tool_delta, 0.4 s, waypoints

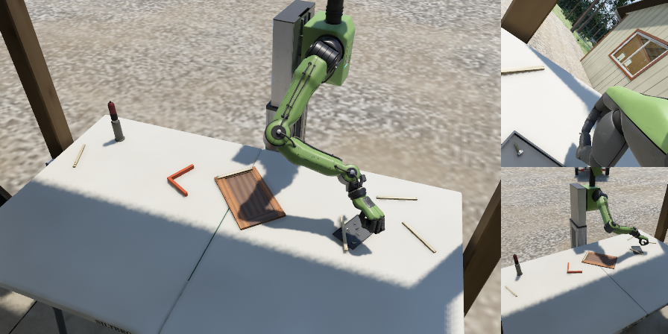R 415 1139 972, 1 95 -33, 62 -26 -74, 0, tips 17 39 106, 19 52 108, 6 44 69, -10 41 61. Base. Camera 1197, -1 65 76, 100 1 0

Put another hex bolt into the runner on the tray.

R485502510495489469500t500501499i500498499m500500500r500500501 B500500499
